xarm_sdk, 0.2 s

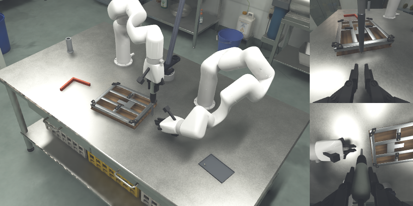R 399 205 1026, 0 1 -100, -5 -100 -1, 31. L 404 262 817, -7 -91 -41, -100 8 0, 14. Camera 1370 960 1989, -60 -46 -66, -63 78 3
right.set_servo_cartesian([399.2, 205.1, 1026.5, -179.5, -0.1, -2.9])
right.set_gripper_position(294)
left.set_servo_cartesian([404.4, 262.4, 816.9, -179.7, -65.8, -94.9])
left.set_gripper_position(134)

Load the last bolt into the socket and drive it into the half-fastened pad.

right.set_servo_cartesian([399.4, 205.2, 1035.8, -179.5, -0.2, -2.9])
right.set_gripper_position(0)
left.set_servo_cartesian([406.4, 279.8, 819.4, -179.9, -66.0, -94.9])
